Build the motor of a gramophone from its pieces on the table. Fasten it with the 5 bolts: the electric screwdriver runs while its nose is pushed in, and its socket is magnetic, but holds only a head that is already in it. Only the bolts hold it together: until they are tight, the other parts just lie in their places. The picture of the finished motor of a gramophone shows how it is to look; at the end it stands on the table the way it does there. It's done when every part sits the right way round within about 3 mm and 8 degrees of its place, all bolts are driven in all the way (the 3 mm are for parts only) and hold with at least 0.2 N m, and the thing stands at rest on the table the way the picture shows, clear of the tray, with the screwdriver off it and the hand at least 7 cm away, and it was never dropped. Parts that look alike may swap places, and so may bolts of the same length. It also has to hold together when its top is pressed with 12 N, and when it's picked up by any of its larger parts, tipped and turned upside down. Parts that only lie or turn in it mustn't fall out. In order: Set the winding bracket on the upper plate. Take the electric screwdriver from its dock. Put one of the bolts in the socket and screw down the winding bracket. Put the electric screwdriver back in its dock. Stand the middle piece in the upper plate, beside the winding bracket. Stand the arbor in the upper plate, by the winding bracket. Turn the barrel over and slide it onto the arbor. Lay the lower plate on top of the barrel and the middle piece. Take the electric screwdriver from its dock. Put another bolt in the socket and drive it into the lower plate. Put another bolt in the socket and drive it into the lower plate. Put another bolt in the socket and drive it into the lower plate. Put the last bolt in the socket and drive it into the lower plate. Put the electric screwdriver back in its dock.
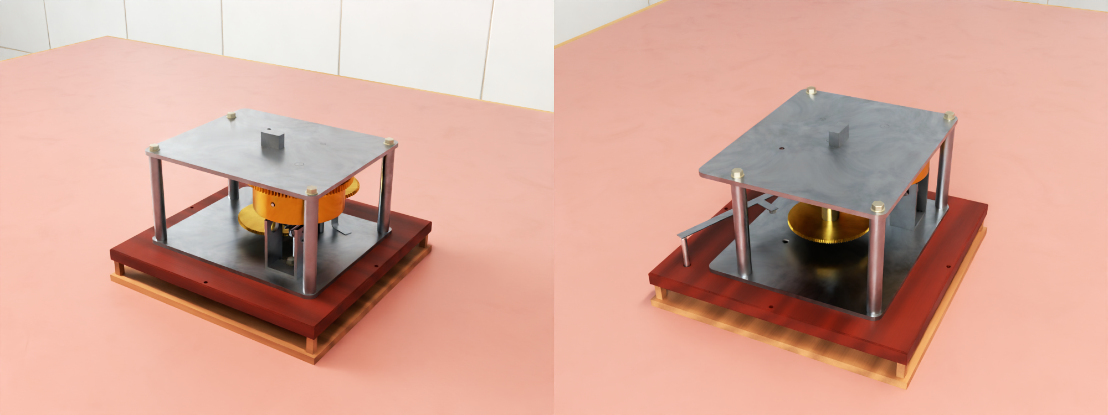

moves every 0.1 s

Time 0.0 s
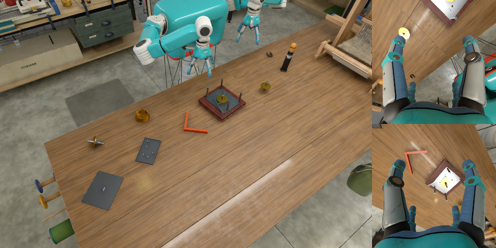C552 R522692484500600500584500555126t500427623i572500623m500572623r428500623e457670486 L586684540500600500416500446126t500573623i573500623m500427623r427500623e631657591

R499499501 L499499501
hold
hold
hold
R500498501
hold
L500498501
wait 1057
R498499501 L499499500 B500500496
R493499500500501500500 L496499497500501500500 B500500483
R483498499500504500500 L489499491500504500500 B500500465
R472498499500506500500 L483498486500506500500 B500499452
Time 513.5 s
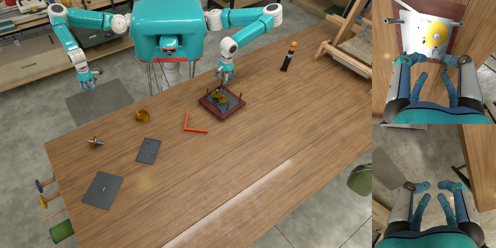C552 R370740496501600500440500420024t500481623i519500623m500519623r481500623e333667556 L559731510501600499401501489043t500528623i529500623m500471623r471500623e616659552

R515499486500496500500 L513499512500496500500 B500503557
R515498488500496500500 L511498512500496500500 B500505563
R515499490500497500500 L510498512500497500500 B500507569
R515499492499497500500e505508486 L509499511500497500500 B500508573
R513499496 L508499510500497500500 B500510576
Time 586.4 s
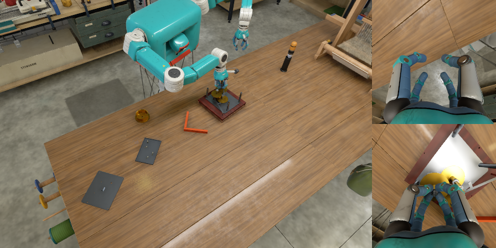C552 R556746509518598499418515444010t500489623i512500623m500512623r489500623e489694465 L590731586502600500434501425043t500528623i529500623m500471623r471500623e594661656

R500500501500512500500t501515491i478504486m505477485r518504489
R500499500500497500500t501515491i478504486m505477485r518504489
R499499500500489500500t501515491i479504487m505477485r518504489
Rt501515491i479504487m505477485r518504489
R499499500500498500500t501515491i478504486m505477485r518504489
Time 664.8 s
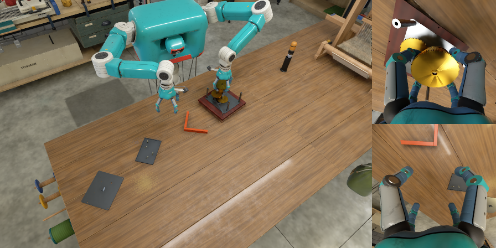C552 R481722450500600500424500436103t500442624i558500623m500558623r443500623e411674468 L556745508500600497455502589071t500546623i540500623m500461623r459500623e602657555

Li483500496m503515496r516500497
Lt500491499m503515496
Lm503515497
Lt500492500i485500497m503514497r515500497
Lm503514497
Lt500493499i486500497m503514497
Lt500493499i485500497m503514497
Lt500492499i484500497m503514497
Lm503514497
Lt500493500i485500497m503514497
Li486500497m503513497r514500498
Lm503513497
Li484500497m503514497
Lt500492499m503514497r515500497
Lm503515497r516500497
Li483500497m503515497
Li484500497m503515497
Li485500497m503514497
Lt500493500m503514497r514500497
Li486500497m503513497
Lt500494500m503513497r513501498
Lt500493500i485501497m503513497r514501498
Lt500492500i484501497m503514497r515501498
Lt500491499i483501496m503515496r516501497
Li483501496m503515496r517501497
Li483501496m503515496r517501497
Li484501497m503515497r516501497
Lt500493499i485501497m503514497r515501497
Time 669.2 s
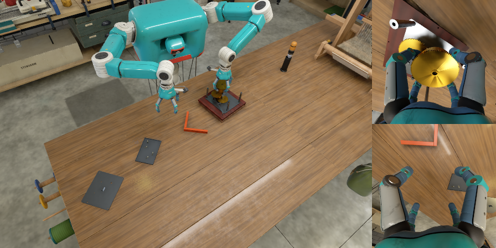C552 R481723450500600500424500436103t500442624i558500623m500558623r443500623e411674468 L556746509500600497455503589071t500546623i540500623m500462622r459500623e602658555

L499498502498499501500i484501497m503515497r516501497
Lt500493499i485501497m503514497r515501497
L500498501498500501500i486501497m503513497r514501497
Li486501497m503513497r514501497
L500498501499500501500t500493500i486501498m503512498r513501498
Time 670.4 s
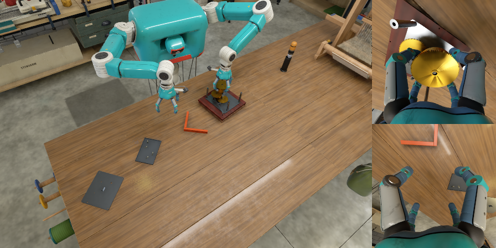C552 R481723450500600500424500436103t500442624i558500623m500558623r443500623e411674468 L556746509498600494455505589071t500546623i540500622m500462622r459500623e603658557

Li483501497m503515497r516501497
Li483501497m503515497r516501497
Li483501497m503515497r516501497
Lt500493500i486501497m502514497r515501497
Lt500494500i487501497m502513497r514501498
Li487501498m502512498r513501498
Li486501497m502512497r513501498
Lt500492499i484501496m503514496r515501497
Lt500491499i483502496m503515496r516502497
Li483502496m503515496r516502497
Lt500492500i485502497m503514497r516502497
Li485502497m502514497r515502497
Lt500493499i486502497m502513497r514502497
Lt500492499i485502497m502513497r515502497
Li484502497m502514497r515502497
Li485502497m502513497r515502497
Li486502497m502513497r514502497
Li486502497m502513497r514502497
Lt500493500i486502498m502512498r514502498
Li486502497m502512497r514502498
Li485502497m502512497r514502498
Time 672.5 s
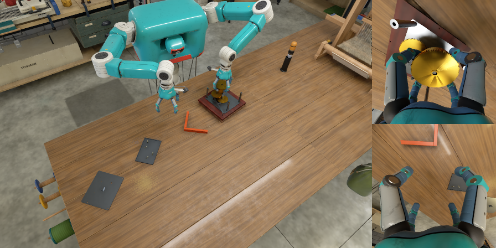C552 R481723450500600500424500436103t500442624i558500623m500558623r443500623e411674468 L556746509498600494455505589071t500546623i540500623m500462623r459500623e603658557

Li484502497m502513497r515502498
Lt500492499i484502496m502514497r515502497
Lt500491499i483502496m502515497r516502497
Li483502496m502515497r516502497
Lt500492499i485502497m502514497r516502497
Lt500493499i486502497m502513497r515502497
Li486502497m502513497r514502497
Lt500494500i487502498m502512498r513502498
Li487502498m502512498r513502498
Li487502498m502512498r513502498
Lt500492500i485502497m502513497r514502498
Li484502496m502514496r515502497
Li483502496m502514496r516502497
Li484502496m502514496r516502497
Lt500491499i484502497m502514497r516502497
Li483502496m502514497r516502497
Li483502496m502514497r516502497
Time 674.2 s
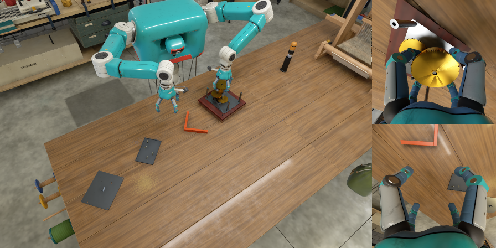C552 R481723450500600500424500436103t500442624i558500623m500558623r443500623e411674468 L556746509498600494455505589071t500546623i540500623m500462622r459500623e603658557

Li484502497m502514497r516502497
Lt500493499i485502497m502514497r515502497
Li486502497m502513497r515502497
Li486502497m502512497r514502497
Li486502497m502512497r514502497
Lt500493500i486502498m502512498r514502498
L499496501i486502498m502512498r514502498
Li486502497m502512498r513502498
Li485502497m502513498r514502498
Lt500492499i484502496m502513497r515502497
Li484502496m502514496r515502497
Li484502497m502513497r515502498
Lt500493500i486502497m502513497r514502498
Lt500494500i487502498m502512498r514502498
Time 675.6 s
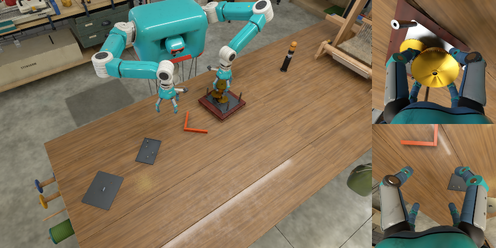C552 R481722450500600500424500436103t500442624i558500623m500558623r443500623e411674468 L556746509498600494455505589071t500546623i540500623m500462623r459500623e603658557

Li487502498m502512498r513502498
Lt500492499i485502497m502513497r515502497
Lt500491499i483502496m502514496r516503497
Li483503496m502514496r516503497
L500498500t500493500i485502497m502513497r515503498
Li486502497m502512497r514502497
Lt500494500i487502498m502512498r514502498
L500498501t500492499i485503496m502513497r515503497
Lt500491499i483503496m502514497r516503497
L500498501i483503496m502514497r516503497
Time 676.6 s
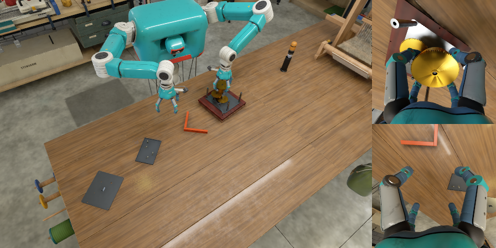C552 R481722450500600500424500436103t500442624i558500623m500558623r443500623e411674468 L556746509498600494455505589071t500546623i540500623m500462623r459500623e603658557

L500499501t500492499i485503497m502514497r516503497
L500498501499500500500t500493499i486503497m502513497r515503497
Lt500494500i487503498m502512498r514503498
L500497502499500501500i487503498m502511498r513503498
L501497502i487503498m502511498r513503498
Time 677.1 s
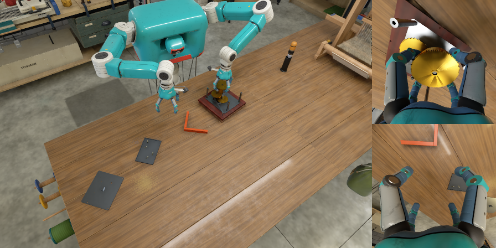C552 R481723450500600500424500436103t500442624i558500623m500558623r443500623e411674468 L557746509497600492455505589071t500546623i540500623m500462623r459500623e604658557

L501498502t500492499i484503496m502513497r515503497
L500498502t500491499i483503496m502514497r516503497
L499498502500500499500i483503496m502515496r516503497
L499499501501500499500t500493500i485503497m502514497r515503497
Li486503497m502513497r514503497
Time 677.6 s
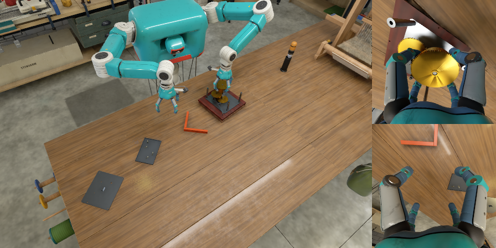C552 R481722450500600500424500436103t500442624i558500623m500558623r443500623e411674468 L557747509497600493455506589070t500546623i540500623m500462623r459500623e604658557

L500498501t500494500i487503498m502512498r514503498
L500498501t500492499i485503496m502513497r515503497
Lt500491499i484503496m502514497r516503497
L499499500500500499500i483503496m502514497r516503497
L499499500501500498500t500493499i485503497m502513497r515503497
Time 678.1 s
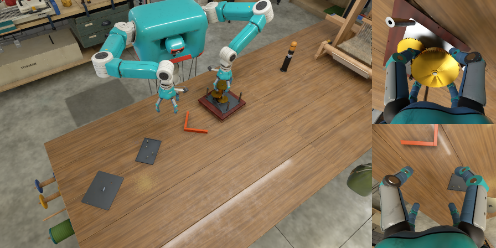C552 R481722450500600500424500436103t500442624i558500623m500558623r443500623e411674468 L557747509498600493455505589070t500545623i540500622m500462623r459500623e604659557

L499498500502500498500i486503497m502513497r514503497
L498498499t500494500i487503498m502512498r514503498
Lt500493500i487503498m502511498r513503498
Li487503498m502511498r513503498
L500497501i485503497m502512497r514503498
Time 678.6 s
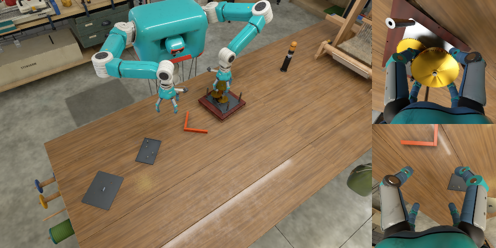C552 R481722450500600500424500436103t500442624i558500623m500558623r443500623e411674468 L557748509500600495455504589071t500546623i540500623m500461623r459500623e602659555

Li484503497m502513497r515503498
Li484503497m502513497r515503498
Lt500492499i484503496m502513497r515503497
Li485503497m502513497r515503497
Li485503497m502513497r515503497
Lt500493499i486503497m502512497r514503497
Lt500494500i486503498m501512498r514503498
Li487503498m501511498r513503498
Li487503498m501511498r513503498
Lt500492500i485503497m502512498r514503498
Lt500491499i484503496m502513497r515503497
Li484503496m502513497r515503497
Li484503496m501513496r515503497
Lt500493499i486503497m501513497r515503497
Lt500494499i487503497m501512497r514503497
Lt500494500i487503498m501511498r513503498
Li487503498m501511498r513503498
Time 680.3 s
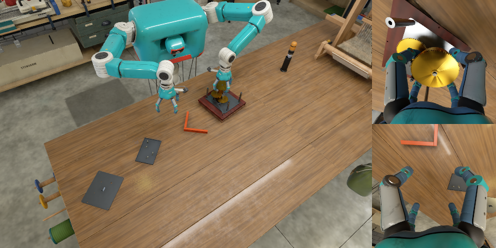C552 R481722450500600500424500436103t500442624i558500623m500558623r443500623e411674468 L557747509500600495455504589071t500546623i540500623m500462623r459500623e603659555

Lt500493500i486503497m501511498r513503498
Lt500492500i485503497m501512498r514503498
Lt500491499i484503496m501513497r515503497
Li484503496m501513497r515503497
Lt500492499i484503497m501513497r515503497
Lt500493499i486503497m501513497r515503497
Lt500494500i487503498m501512498r514503498
Li487503498m501511498r513503498
Li488503498m501510498r513503498
Lt500492499i485503497m501512497r514503497
Li484503497m501513497r515503497
Lt500491499i484503496m501513496r515503497
Lt500493500i486503497m501512497r514503498
Lt500494500i487503498m501511498r514503498
Li487503498m501511498r513503498
Lt500492499i485503497m501512497r514503497
Lt500491499i484503496m501513497r515503497
Li484503496m501513497r516503497
Lt500493499i485503497m501513497r515503497
Lt500494500i487503498m501512498r514503498
Li487503498m501511498r513503498
Li487503498m501510498r513503498
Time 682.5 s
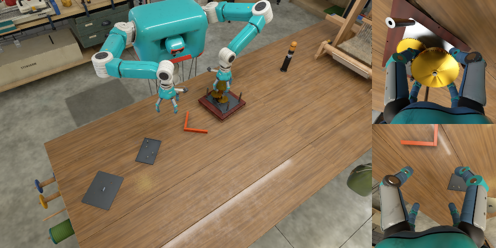C552 R481723450500600500424500436103t500442624i558500623m500558623r443500623e411674468 L557747509500600495455504589070t500545623i540500623m500462623r459500623e603659555

Lt500492500i485503497m501512498r514503498
Lt500491499i484503496m501513497r515503497
Li484503496m501513497r515503497
Li484503497m501513497r515503497
Lt500494499i486503497m501512497r514503497
L499498501t500496500i491502499m501508499r509502499
Lt500499500i498501500m500502500r502501500
Lt500501500i501500500m500499500r499500500
L500498501t500502500i502500500m500498500r498500500
Lt500502500i503500500m500497500r497500500
Li502500500
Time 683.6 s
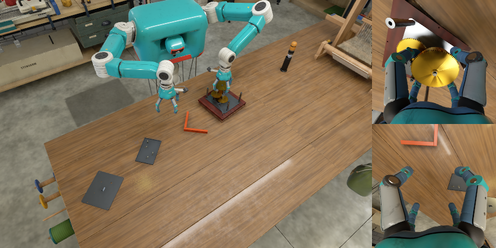C552 R481722450500600500424500436103t500442624i558500623m500558623r443500623e411674468 L557747509500600495455504589076t500548623i542500623m500459623r456500623e603659555

Lt500505500i508500500m500491500r493500500
Lm500491500
L500498502t500505500i507500500m500492500r494500500
L499498503t500501500i505500500m500494500r496500500
L499498503r497500500
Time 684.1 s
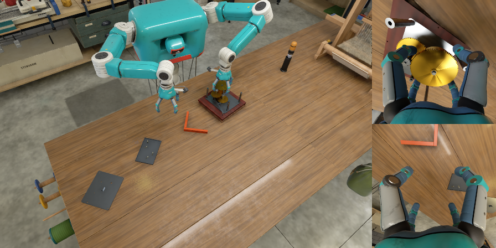C552 R481723450500600500424500436103t500442624i558500623m500558623r443500623e411674468 L557747509500600495455504589091t500554623i551500623m500449623r449500623e603659555

L500497503m500498500
L500494502t500503500i504500500m500496500r496500500
L500487501t500503500i504500500r496500500
L499479501t500504500i505500500m500495500r495500500
L499471501t500507500i508500500m500492500r492500500
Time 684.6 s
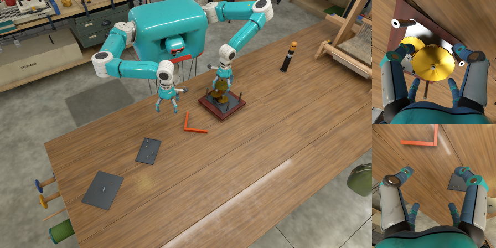C552 R481723450500600500424500436103t500442624i558500623m500558623r443500623e411674468 L557742510500600495455504589098t500556623i556500623m500444623r444500623e603656558

L499469501t500504500i504500500m500496500r496500500
L499474501t500507500i507500500m500493500r493500500
L499483501
L500491500
hold
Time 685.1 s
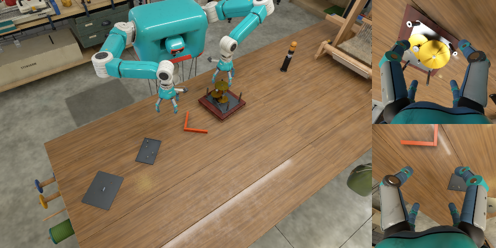C552 R481723450500600500424500436103t500442624i558500623m500558623r443500623e411674468 L556731510500600495455504589115t500565623i564500623m500436623r436500623e603651561

hold
hold
hold
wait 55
L499500501501496500500t500502500i503500500m500497500r497500500e497497498
L497503502501484500500
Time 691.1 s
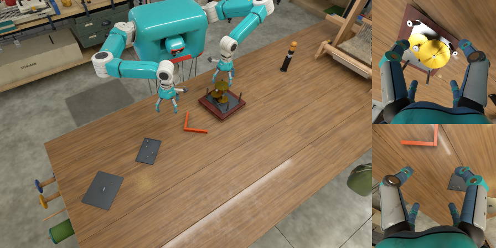C552 R481723451500600500424500436103t500442624i558500623m500558623r443500623e411674468 L556731510500600496453504588117t500566623i565500623m500435623r435500623e603651561

L495506503502473501500t500505500i505500500m500495500r495500500
L494508505502466501500
L493510505502463501500t500505500i505500500m500496500r496500500e494498492
L493511504502466500500m500497500r497500500
L495513503501473500500
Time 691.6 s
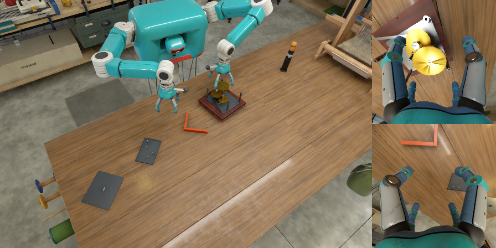C552 R481722450500600500424500436103t500442624i558500623m500558623r443500623e411674468 L553737512500600500411500545126t500572623i572500623m500428623r428500623e600650556

L498518502500485500500
L500518501
L500511501
L500504503
L500500504
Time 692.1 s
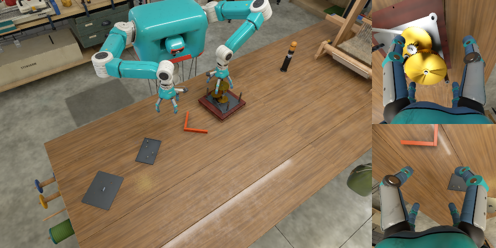C552 R481723450500600500424500435103t500442624i558500623m500558623r443500623e411674468 L553745512500600500406500533126t500573623i573500623m500427623r427500623e599654554

L500499504
L500498503
L501498503
hold
hold
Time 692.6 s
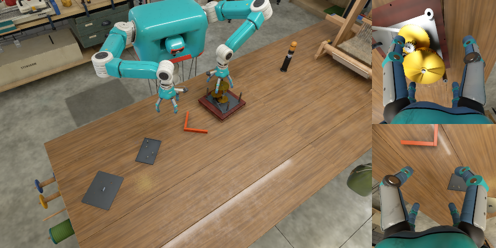C552 R481722450500600500424500436103t500442624i558500623m500558623r443500623e411674468 L553745513500600500406500533126t500573623i573500623m500427623r427500623e600654555

hold
hold
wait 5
L499496500
L498489497
L499482495
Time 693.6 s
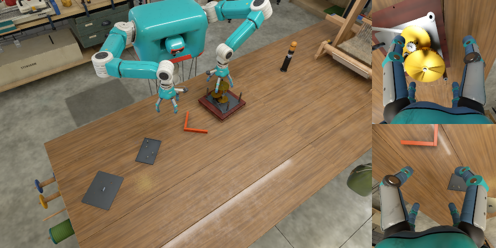C552 R481722450500600500424500436103t500442624i558500623m500558623r443500623e411674468 L553742512500600500406500533126t500573623i573500623m500427623r427500623e600653555

L504476495
L508474495e501488511
L509477496
L506484498
L503492499
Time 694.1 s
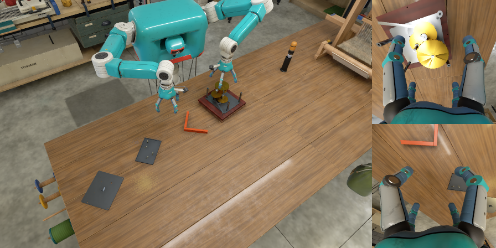C552 R481722450500600500424500436103t500442624i558500623m500558623r443500623e411674468 L556731510500600500406500533126t500573623i573500623m500427623r427500623e600648559

hold
hold
hold
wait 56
L499499501
L496504503
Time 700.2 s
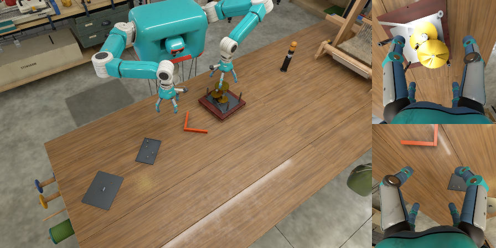C552 R481722450500600500424500436103t500442624i558500623m500558623r443500623e411674468 L556732510500600500406500533126t500573623i573500623m500427623r427500623e600648559

L492511505
L491516506
L492519505
L494520504500500501500
L497519502
